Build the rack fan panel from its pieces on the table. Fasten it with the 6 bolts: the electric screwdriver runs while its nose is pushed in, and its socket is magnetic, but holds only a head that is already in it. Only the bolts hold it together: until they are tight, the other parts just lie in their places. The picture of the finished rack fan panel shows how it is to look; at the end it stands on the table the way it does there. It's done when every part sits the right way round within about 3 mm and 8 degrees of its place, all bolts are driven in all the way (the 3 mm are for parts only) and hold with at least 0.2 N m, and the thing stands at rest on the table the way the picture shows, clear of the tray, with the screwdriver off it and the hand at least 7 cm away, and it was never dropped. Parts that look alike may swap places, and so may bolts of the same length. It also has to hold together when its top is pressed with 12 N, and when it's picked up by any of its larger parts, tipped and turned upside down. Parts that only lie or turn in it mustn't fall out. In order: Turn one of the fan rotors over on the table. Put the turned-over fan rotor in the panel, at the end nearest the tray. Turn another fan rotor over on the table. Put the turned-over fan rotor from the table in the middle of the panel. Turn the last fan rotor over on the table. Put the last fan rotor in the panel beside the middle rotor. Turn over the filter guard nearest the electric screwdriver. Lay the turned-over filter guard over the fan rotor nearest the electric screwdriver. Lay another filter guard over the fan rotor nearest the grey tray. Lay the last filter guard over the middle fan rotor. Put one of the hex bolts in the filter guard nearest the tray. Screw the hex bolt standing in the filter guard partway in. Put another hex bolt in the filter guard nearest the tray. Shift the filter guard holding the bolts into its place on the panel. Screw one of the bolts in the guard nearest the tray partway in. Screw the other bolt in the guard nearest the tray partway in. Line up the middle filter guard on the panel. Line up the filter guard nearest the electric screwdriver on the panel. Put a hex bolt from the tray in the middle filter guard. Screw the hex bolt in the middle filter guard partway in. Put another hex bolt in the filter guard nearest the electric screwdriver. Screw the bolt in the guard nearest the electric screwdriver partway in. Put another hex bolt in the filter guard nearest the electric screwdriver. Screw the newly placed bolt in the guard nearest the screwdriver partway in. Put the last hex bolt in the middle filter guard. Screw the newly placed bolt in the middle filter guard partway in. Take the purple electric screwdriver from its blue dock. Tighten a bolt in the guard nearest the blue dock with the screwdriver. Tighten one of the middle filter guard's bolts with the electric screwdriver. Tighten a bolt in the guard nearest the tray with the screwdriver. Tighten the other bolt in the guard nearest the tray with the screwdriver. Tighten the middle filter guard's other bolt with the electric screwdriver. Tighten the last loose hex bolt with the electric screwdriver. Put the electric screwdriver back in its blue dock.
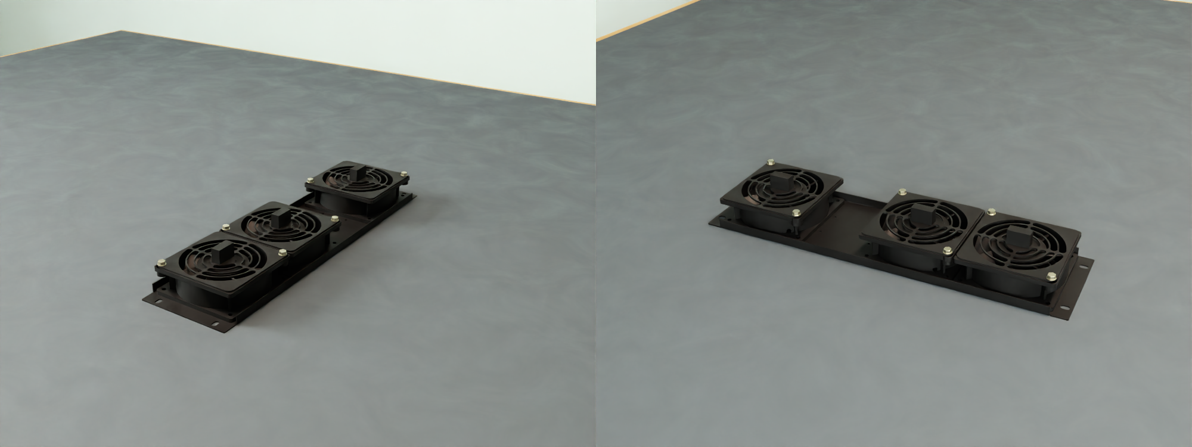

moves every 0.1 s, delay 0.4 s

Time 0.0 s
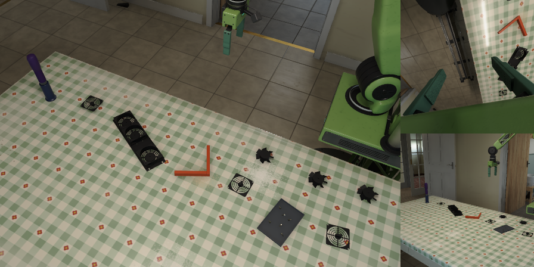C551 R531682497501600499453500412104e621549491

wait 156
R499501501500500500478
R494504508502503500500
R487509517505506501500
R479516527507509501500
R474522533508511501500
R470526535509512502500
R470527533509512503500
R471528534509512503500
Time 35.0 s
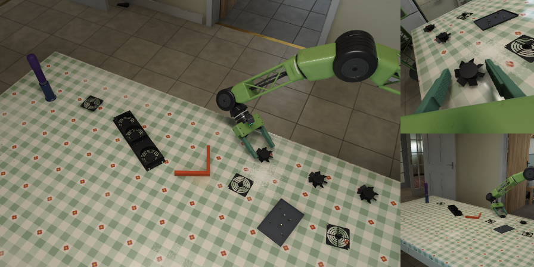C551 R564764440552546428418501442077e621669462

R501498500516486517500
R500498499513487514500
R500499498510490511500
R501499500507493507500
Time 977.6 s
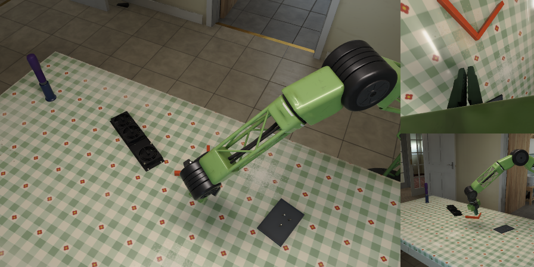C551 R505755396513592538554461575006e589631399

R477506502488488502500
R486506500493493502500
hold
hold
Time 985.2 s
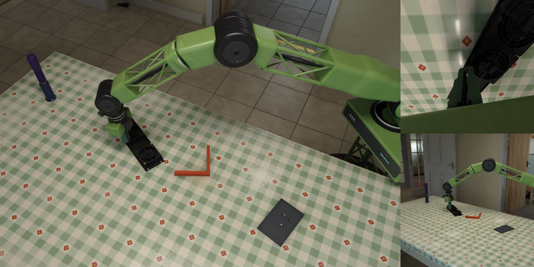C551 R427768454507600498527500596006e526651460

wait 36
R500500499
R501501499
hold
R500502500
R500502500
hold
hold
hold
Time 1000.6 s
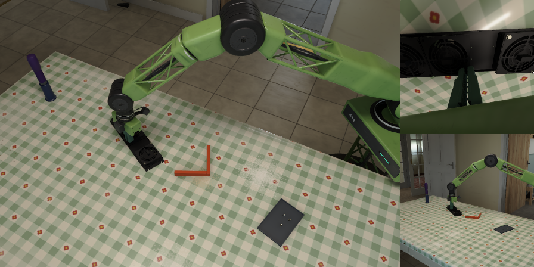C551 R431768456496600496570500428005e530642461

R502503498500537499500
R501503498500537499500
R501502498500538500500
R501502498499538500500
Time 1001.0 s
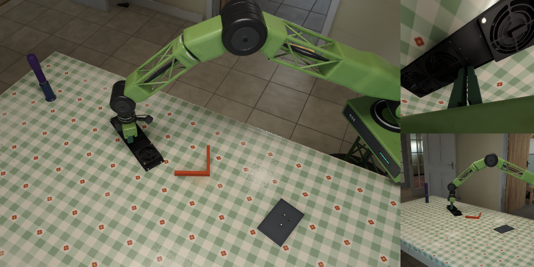C551 R432768455494600498525500403005e531640459

R500502498499538499500
R500502498499538499500
R499502498500539500500
R498503499500540500500
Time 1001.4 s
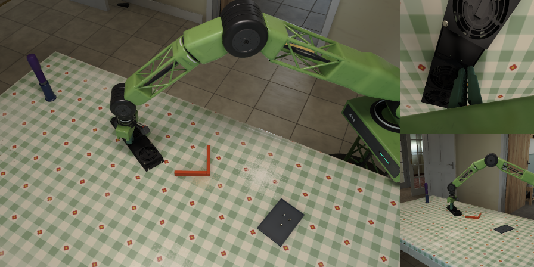C551 R433768454494600502470500405005e531640457

R498503499499540500500
R498503499499540500500
R498503499500540500500
R497502500500541500500
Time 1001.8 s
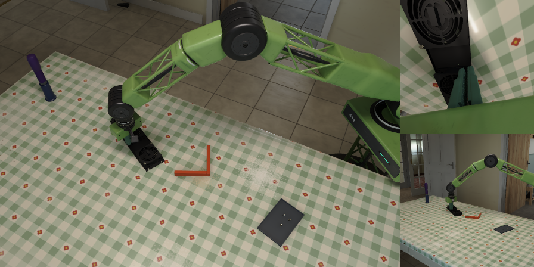C551 R432768452496600505423500436005e530642456

R497502500499542501500
R497502500500542501500
R497502501500543501500
R497502501500543501500
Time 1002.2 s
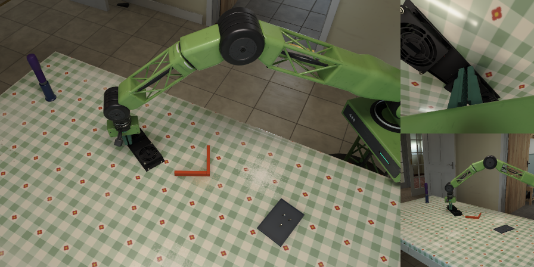C551 R431768451500600507400500491005e529645455

R497502501499544501500
R498502502500544500500
R498502502500540501500
R498502502500533501500
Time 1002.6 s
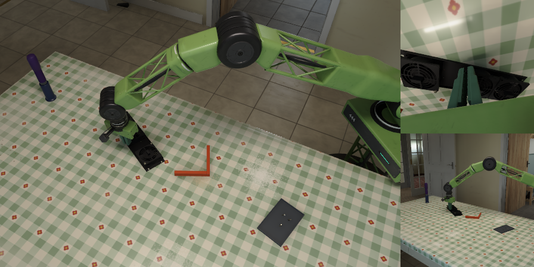C551 R429768451503600506414499552005e528648455

R499502501500523501500
R499502501500511500500
hold
hold
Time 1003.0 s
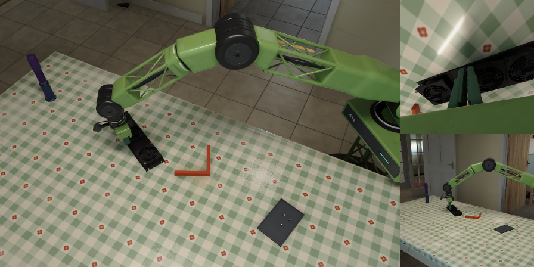C551 R428768452505600503459499591005e526651457

hold
hold
hold
hold
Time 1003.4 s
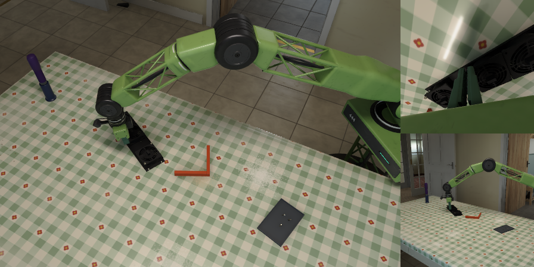C551 R428768452506600502473499596005e526651457

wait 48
R500501500
R500500500
hold
hold
hold
hold
hold
hold
hold
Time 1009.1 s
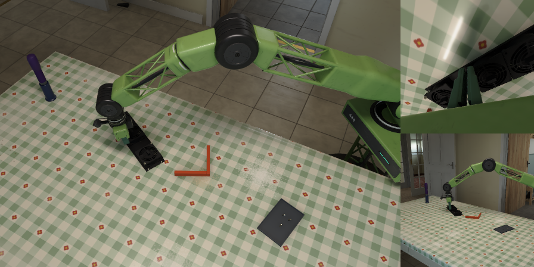C551 R428768452506600502473499596005e526651457

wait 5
R500500500500500500514
R500500500500500500505
hold
hold
hold
R500499500
R500498500
R500497500
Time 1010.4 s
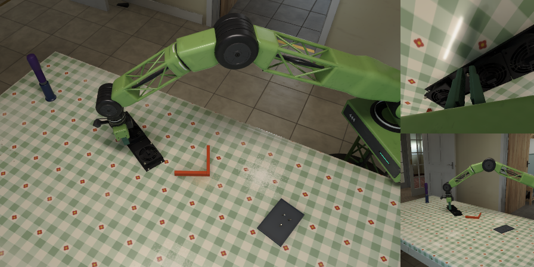C551 R428768452506600502473499596011e526651457

R500497499500500500509
R499497499
R499496500500496500500
R501496500499486500500
R502496499498476500500
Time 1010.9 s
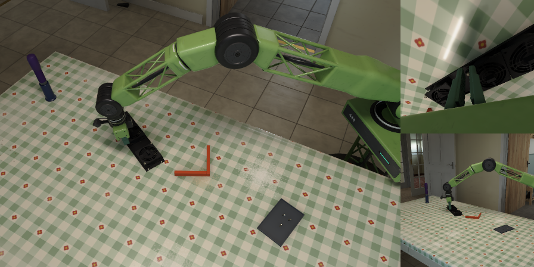C551 R428767452506600502473499596011e526651457

R501498499498467499500
R501499499498461499500
R502499499498459499500
R503498499497459499500
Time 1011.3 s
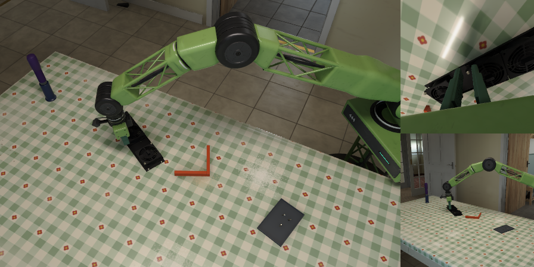C551 R428766452505600502464500593020e527650457

R502500499497459499500
R502500500498458499500
R502499501498458499500
R502499501497459499500
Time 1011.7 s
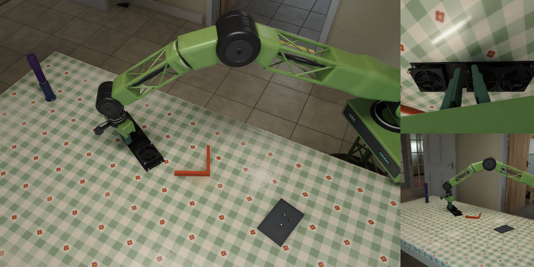C551 R429765451505600502421503561020e527648457

R502500501497459499500
R501500500498459499500
R501500500498459499500
R501500501498459499500
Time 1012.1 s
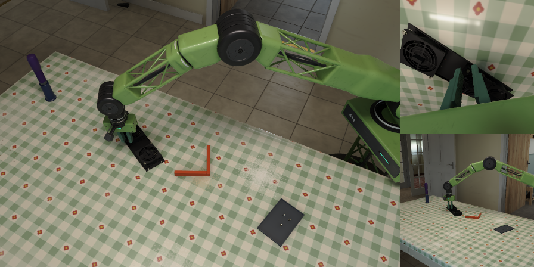C551 R431765451506600501400506504020e528647457

R501500502498459499500
R500500501498459498500
R500501501497459498500
R500501501497458499500
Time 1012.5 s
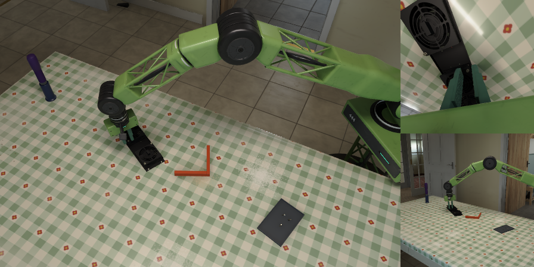C551 R432765452506600501416506445020e528647457

R500499502497458499500
R500499501498459499500
R499500502498459499500
R499500501498459499500
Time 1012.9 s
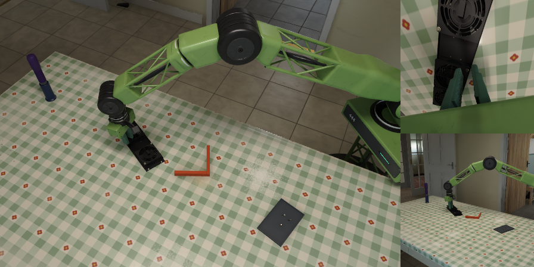C551 R432765453508600501463504407020e528647457

R499500501497459499500
R500501500497459499500
R499500501498459499500
R499500500498459499500
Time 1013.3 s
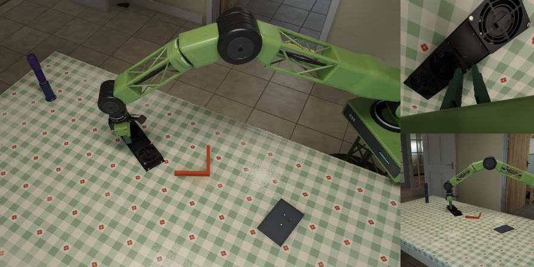C551 R431765455508600502524500403020e528647458

R499500500497459499500
R500500501497458499500
R500500501498458499500
R499499500498459499500
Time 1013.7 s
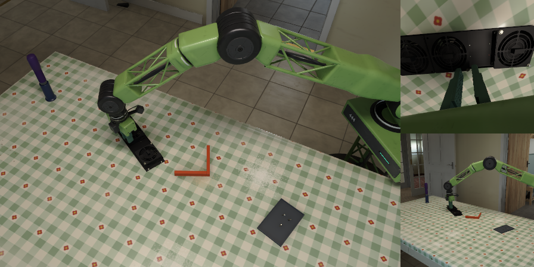C551 R431765455508600502570496429020e528647458

R499500499498459499500
R499500499497459499500
R500500499497459499500
R500500499497459499500
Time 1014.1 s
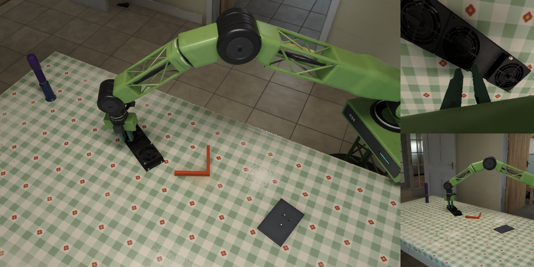C551 R430765456507600503598493484020e528647458

R500500499498459499500
R500500499498459499500
R501500500498461501500
R500500500497467504500
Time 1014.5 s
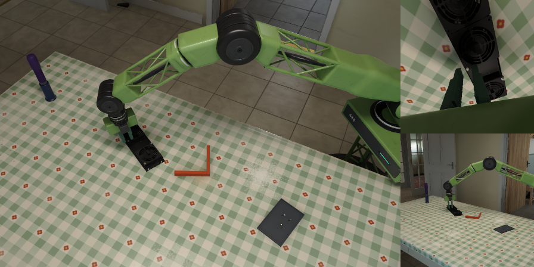C551 R429765455507600503586493550020e528648458

R500499500497476506500
R500500501498488504500
hold
R500501500500500500500
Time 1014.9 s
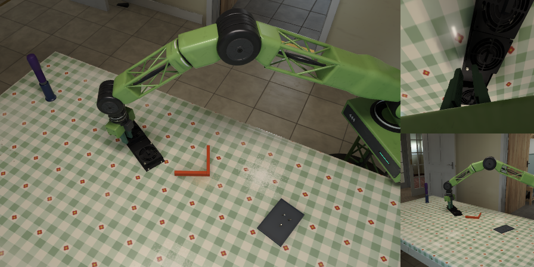C551 R429765454506600503548494587020e528647458

hold
hold
hold
hold
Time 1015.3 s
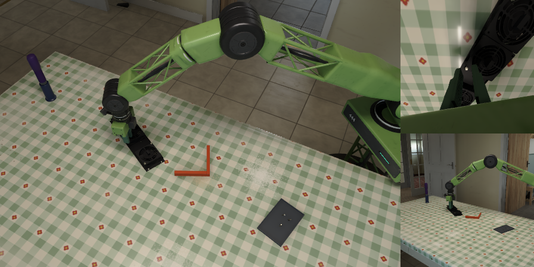C551 R429765454499600501521499598020e530643459

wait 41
R500500500500500500495
R500502500
R500504500
R500504500
R500504500500500500497
R500503499
R500503499
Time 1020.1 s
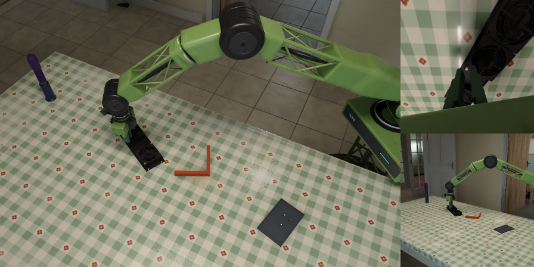C551 R429765453499600501521499598015e529643459

R500502499
R500502500
hold
R499501500
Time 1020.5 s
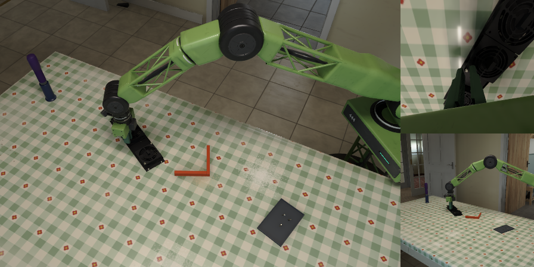C551 R429767453499600501521499598012e529644458

hold
hold
hold
hold
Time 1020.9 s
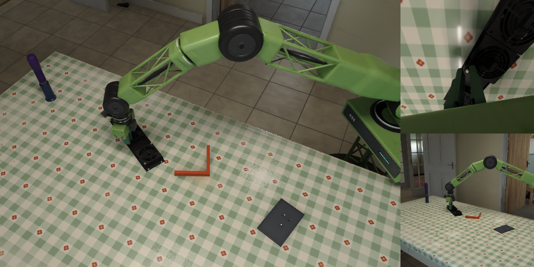C551 R429768453499600501521499598012e529645458

hold
hold
hold
hold
R500500500500500500488
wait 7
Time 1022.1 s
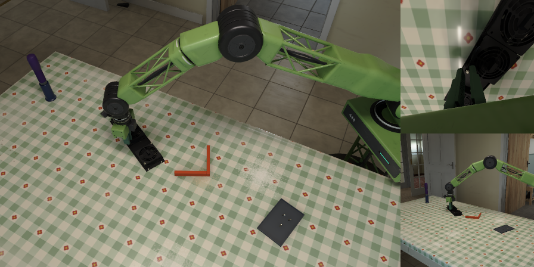C551 R429768453499600501521499598012e529645458

hold
hold
hold
hold
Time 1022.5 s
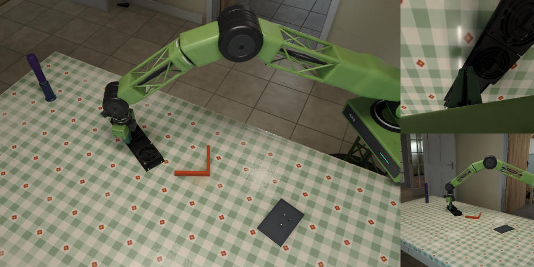C551 R429768453499600501521499598005e529645458

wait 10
R500501500500506500500
R500501500500515500500
R500501500500526500500
R500501500500535500500
R500501500500540500500
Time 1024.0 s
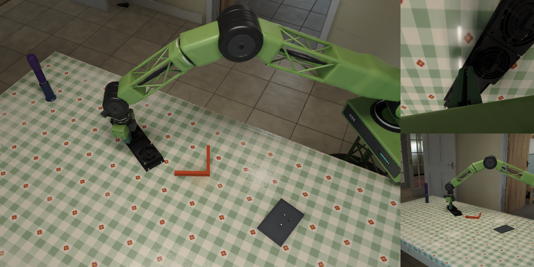C551 R429768453499600501522499597004e529645458

R500501500500541500500
R501501500500541500500
R501502500500542500500
R501502500500542500500
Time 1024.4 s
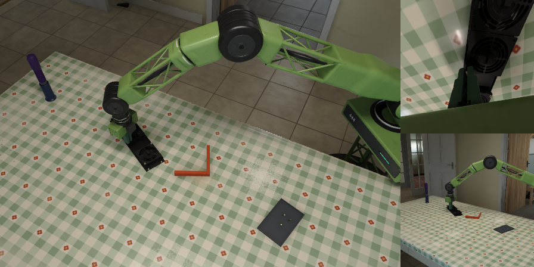C551 R429768454500600501554499584004e529645458

R501502500500542500500
R501502500499542500500
R502502500499541500500
R502502500500541500500
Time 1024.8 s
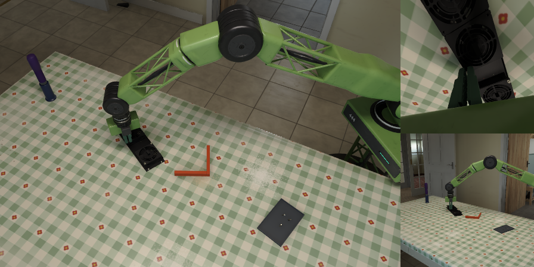C551 R429768455500600502596499529004e529645458

R502502500500537499500
R502502500500530499500
R501502500500519499500
hold
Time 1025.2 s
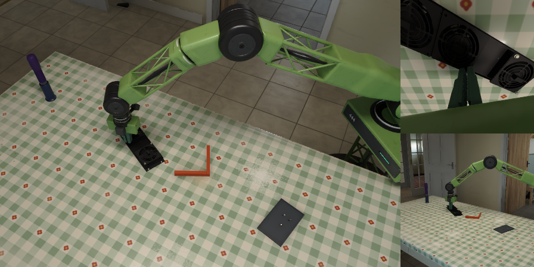C551 R430768455500600501595500468004e529645458

hold
hold
hold
hold
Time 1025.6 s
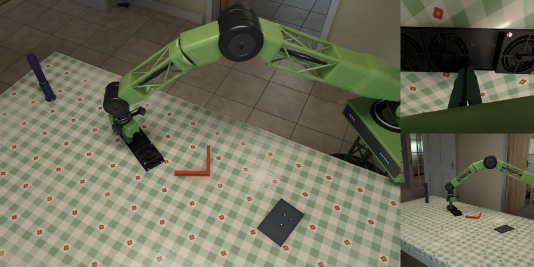C551 R430768455501600501576500435004e529645458

hold
hold
hold
hold
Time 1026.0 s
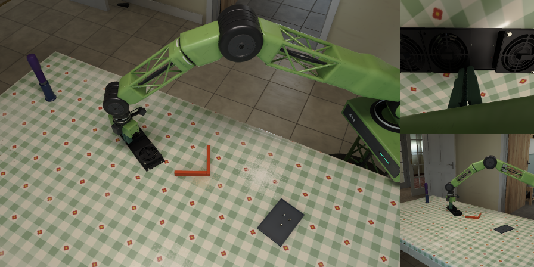C551 R430768455501600501576500435004e529645458

hold
hold
R501502500500505500500
R501502500500515500500
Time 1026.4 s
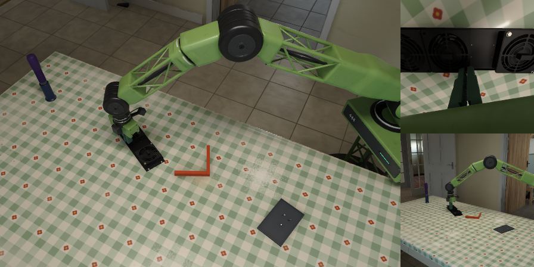C551 R430768455501600501576500435004e529645458

R501502500500526500500
R501502500500535500500
R501502500499540500500
R501502500499541500500
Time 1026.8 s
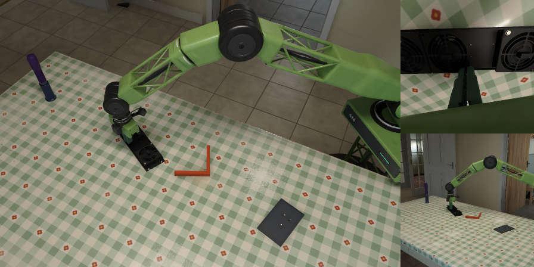C551 R430768455501600501572500430004e529645458

R501502500500542499500
R501502499500542499500
R501502499500542500500
R500502499500542500500
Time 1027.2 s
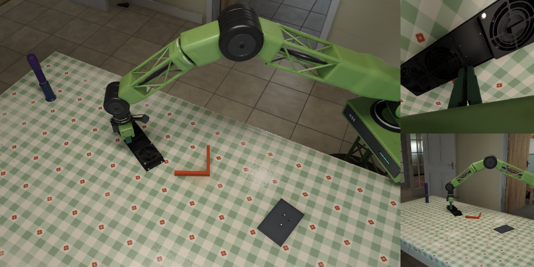C551 R431768455501600500534500406004e529645458

R500502500499541500500
R500502500499541500500
R500502500500542500500
R500502499500542500500
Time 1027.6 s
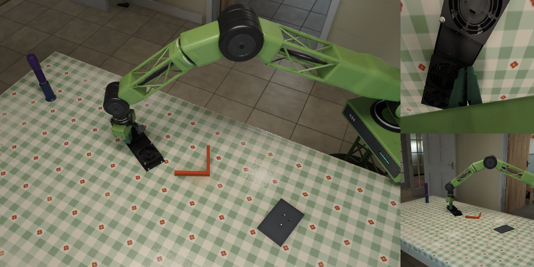C551 R431768454500600500465500406004e529645458

R500502499500542500500
R500502499499542500500
R500502499499542500500
R500502499500542500500
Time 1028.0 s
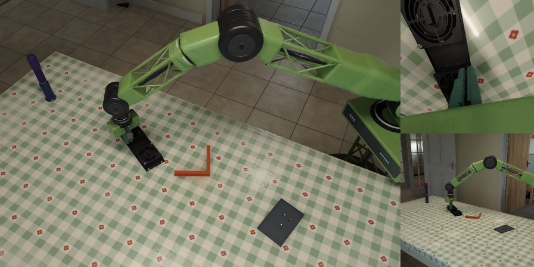C551 R431768453500600499417500444004e529645458

R500502499500541500500
R500502499500541500500
R500502500499542500500
R500502500500542500500
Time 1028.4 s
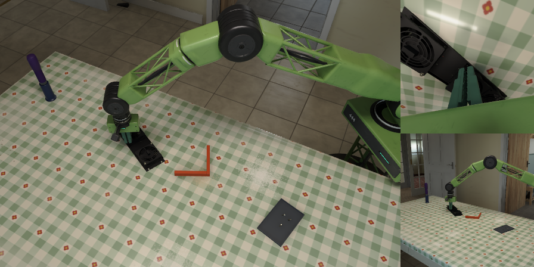C551 R431768453500600499400500503004e529645458

R500502500500542501500
R500502499500541500500
R500502499499535500500
R500502499500528500500
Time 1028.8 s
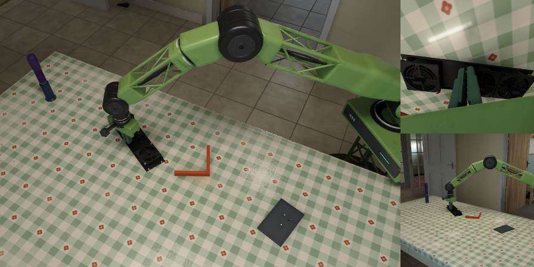C551 R430768452499600500416500555004e529645458

R500502499500517500500
hold
hold
hold
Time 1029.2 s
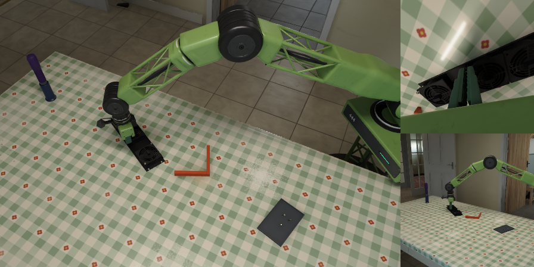C551 R429768453499600500465499594004e529645458

hold
hold
hold
hold
